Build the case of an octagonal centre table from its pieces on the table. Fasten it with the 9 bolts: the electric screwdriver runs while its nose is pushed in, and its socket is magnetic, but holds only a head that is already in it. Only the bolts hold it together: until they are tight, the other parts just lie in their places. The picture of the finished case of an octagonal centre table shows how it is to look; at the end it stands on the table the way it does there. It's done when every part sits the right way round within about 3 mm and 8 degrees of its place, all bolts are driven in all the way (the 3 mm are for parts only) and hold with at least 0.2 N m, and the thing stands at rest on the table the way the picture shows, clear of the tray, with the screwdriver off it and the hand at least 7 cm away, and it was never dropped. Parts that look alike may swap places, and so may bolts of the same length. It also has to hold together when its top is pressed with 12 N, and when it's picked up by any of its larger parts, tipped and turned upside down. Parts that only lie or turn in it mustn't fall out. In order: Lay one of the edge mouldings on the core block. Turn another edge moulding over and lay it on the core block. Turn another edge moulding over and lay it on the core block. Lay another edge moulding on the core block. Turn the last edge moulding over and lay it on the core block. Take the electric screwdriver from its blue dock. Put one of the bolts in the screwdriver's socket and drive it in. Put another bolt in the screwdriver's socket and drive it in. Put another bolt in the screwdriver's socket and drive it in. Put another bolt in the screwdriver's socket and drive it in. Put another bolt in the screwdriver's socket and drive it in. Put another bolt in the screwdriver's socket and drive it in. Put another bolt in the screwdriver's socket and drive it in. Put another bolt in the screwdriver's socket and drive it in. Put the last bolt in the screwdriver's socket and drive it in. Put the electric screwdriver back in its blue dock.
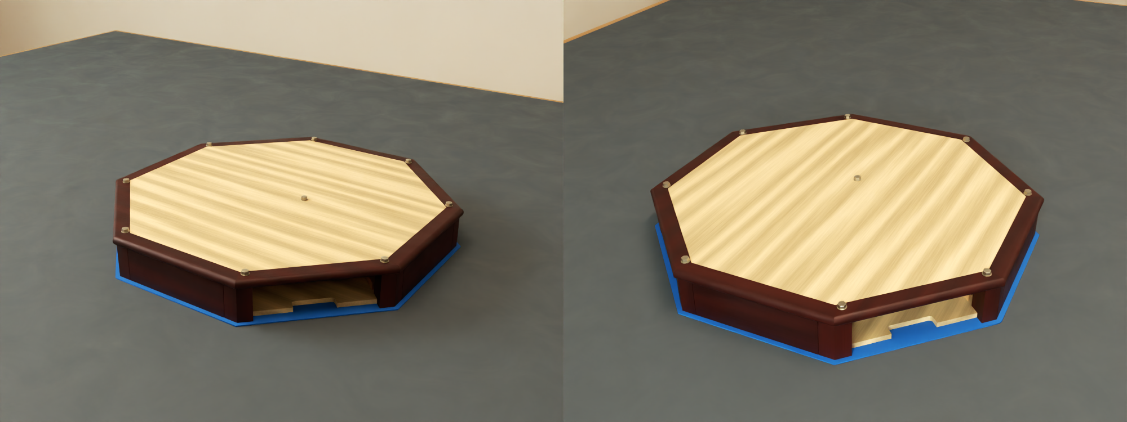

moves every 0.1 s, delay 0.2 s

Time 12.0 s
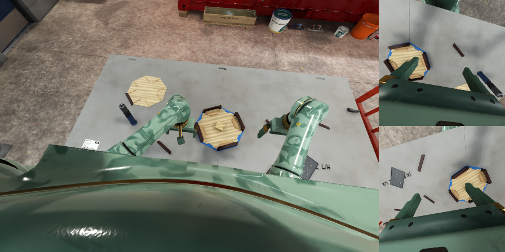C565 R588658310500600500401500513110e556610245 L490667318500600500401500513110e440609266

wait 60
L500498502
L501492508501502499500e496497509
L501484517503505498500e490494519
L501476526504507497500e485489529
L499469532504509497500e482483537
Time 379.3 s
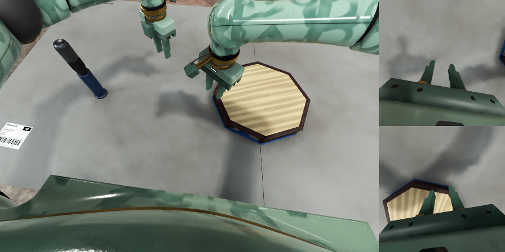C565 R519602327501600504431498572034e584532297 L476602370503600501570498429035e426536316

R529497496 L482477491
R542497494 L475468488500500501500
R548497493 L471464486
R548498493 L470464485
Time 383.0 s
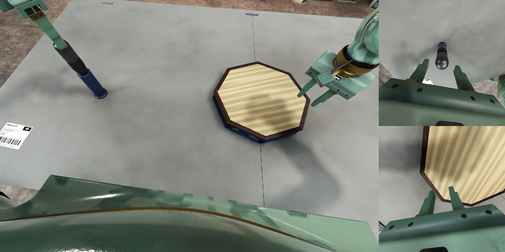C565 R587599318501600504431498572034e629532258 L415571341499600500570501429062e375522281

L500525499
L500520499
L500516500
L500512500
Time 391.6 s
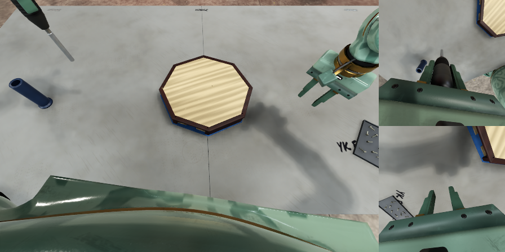C565 R586598318501600504431498572034e630532257 L415548341499600500570501429036e379511282

B507453472
B508449470
B508452472
B507461477
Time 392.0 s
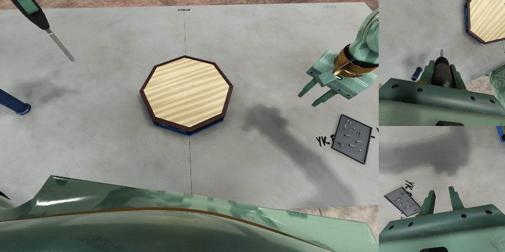C565 R586598318501600504431498572034e632532256 L415548341499600500570501429036e381511283

B504475484
B502489493
hold
hold
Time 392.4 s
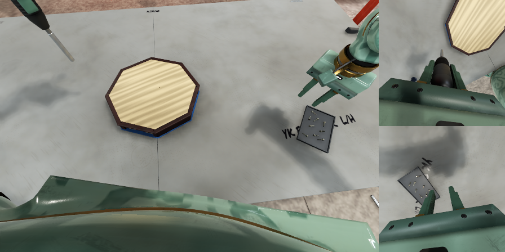C565 R586599318500600504431497572034e628532258 L415548341498600500570501429036e377511281

hold
hold
hold
hold
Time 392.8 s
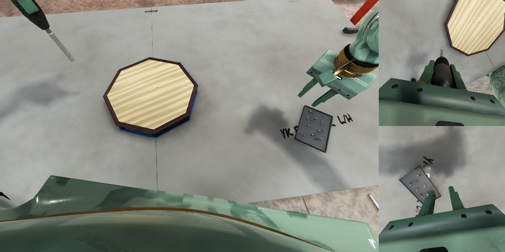C565 R586598318501600504431498572034e629532258 L415548341499600500570501429036e378511281

hold
hold
hold
hold
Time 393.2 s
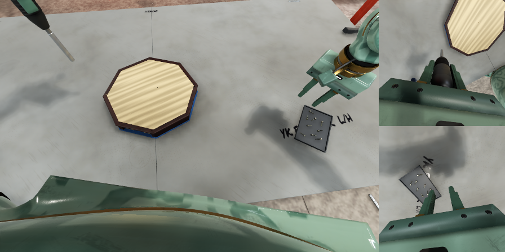C565 R587598318501600504431498572034e629532258 L415549341499600500570501429036e378511281

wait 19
R502499497500500500540 L503498499
R505500492500500500540 L508498497500500499500
R512500482499500500531 L518499495500500497500
R521500470498500501500 L530500492499500494500
R524500466498500501500 L537501491499500493500
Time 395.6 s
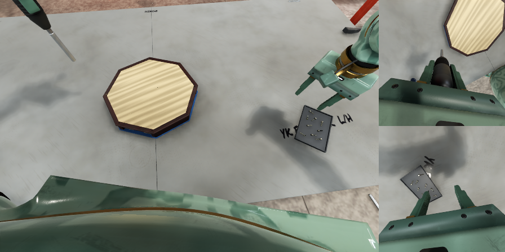C565 R588598315501600504431498572077e631532254 L417548340500600500570500429036e378511282

R521500468498500501500 L540501490499500493500
R514500476498500500500 L540502490499500493500
R508500487498500500500 L541503490499500493500
R503500495 L542503490499500492500
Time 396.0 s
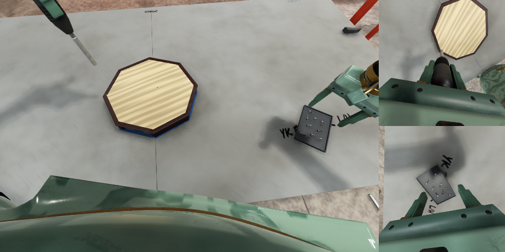C565 R597598302500600501431499572077e636533240 L433550337510600499570492429036e381513286

R501500498 L541502490499500492500
L540502489499500492500
L542503489499500492500
L542504490499500493500
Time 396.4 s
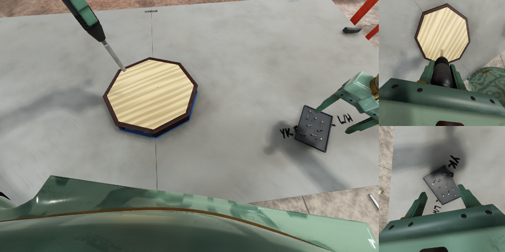C565 R599599300500600500431500572077e636533238 L451551333520598497569484429036e385515292

L541503490499500493500
L541503490499500492500e514504513
L542503490499500492500
L542504490499500492500
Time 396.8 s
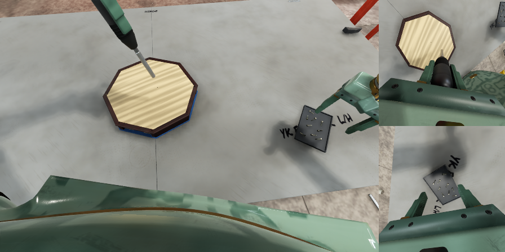C565 R599599300500600500431500572077e636533238 L469553329530595496566476429036e391518298

L541504490499500492500
L541505490499500493500
L542505490499500492500
L543505489499500492500
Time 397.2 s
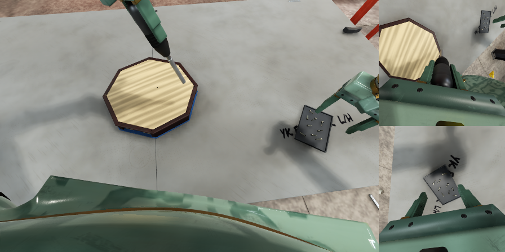C565 R599598300500600500431500572077e636533238 L487556325540591494563468430036e399521304

L542505490499500492500
L541505490499500493500
L540505491500500493500
L534504492500500494500
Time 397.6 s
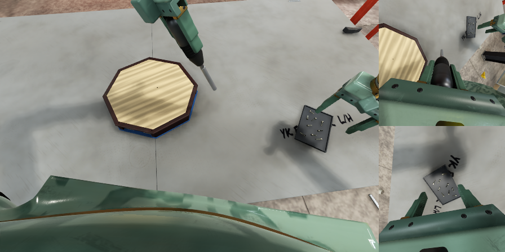C565 R599598300500600500431500572077e636533238 L505559321549587493559460430036e409526310

L524502495500500495500
L513501497
hold
L500499499500500499500
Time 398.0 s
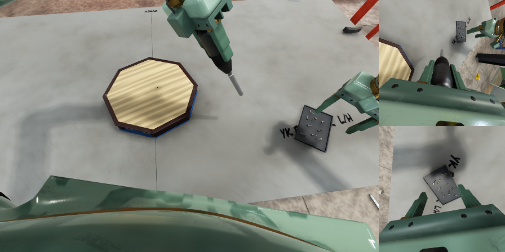C565 R598598300500600500431500572077e636533238 L518561318556583492556456430036e416529313

hold
hold
hold
hold
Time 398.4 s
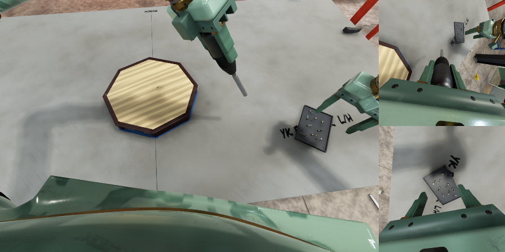C565 R599598300500600500431500572077e636533238 L518561318556582492556455430036e416529313

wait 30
R500500499500501500460
R502504500500505500460
R506509501500510500460
R511517502500518500472
R516524503500526500500
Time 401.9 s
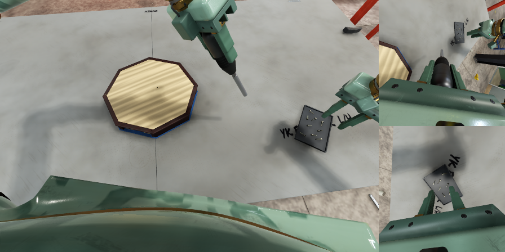C565 R600600300500600500436500577025e636534238 L518561318556582492556455430036e416529313

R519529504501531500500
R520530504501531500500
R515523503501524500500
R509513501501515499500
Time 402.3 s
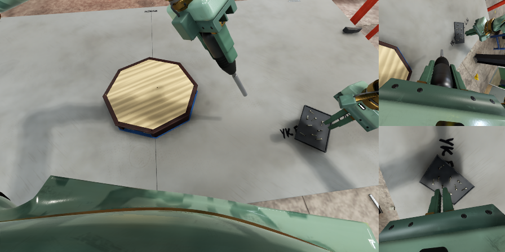C565 R607612302500600500473500596007e636537238 L518561318556582492556455430036e416529313

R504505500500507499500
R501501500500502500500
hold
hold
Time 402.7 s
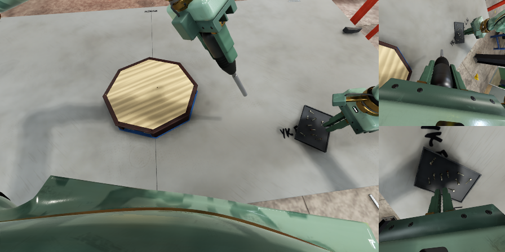C565 R610616303500600500487500599007e636538239 L518561318556582492556455430036e416529313

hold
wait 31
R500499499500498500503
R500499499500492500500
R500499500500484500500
